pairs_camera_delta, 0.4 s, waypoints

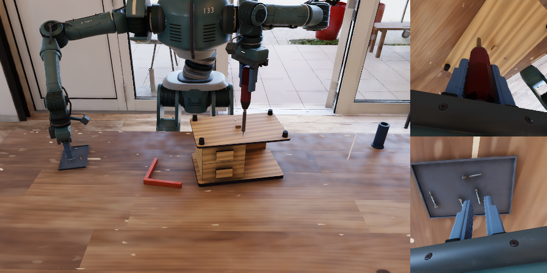R -504 60 1262, 0 85 53, 36 49 -79, 18. L 127 -154 1026, 0 85 53, -56 -44 71, 31. Base. Camera 753, 0 -85 -53

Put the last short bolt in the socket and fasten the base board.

R: position x=+0 y=+0 z=+0 | L: position x=+0 y=+2 z=+1 grip=-31 | base forward=+0 left=+0 turn_left=+0.0
